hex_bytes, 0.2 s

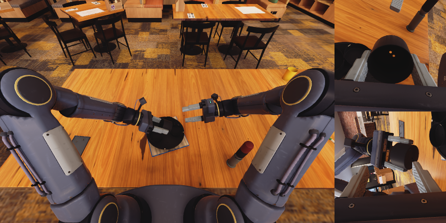R 86 486 382, -97 25 -2, 25 97 -1, 70. L -14 550 361, 88 48 -1, 16 -30 -94, 61. Base. Head 0 50. Camera 729, 0 77 64, 100 0 0

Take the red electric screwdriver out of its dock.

8567B46806007A95445C774A7D18C19224B8808885800800800800800
